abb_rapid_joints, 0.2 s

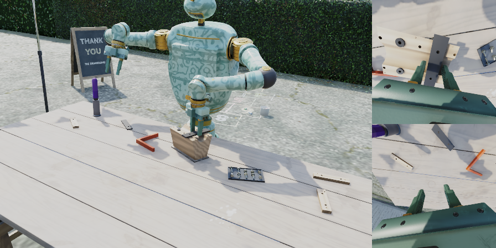R joints 87 73 -64 131 118 -113 73, 426 -310 309, 35 0 -94, -32 94 -12, 48. L joints 81 46 -89 106 106 -100 69, 464 213 125, 1 0 -100, 38 92 1, 40. Torso joints 323. Base. Camera 1634 830 692, -80 -46 -38, -51 86 4
T_ROB_R: MoveAbsJ [86.7,73.2,-64.2,131.5,117.8,-113.0,73.4], vmax, fine, tool0;
T_ROB_R: g_MoveTo 48.2;
T_ROB_L: MoveAbsJ [81.1,46.0,-88.7,105.5,106.1,-99.7,68.5], vmax, fine, tool0;
T_ROB_L: g_MoveTo 40.2;
Set_torso [323.5];
Set_base [0.0,0.0,0.0];

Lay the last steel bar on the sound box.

T_ROB_L: MoveAbsJ [81.6,46.1,-88.7,106.1,106.8,-100.2,69.1], vmax, fine, tool0;
Set_base [0.0,-0.2,0.0];
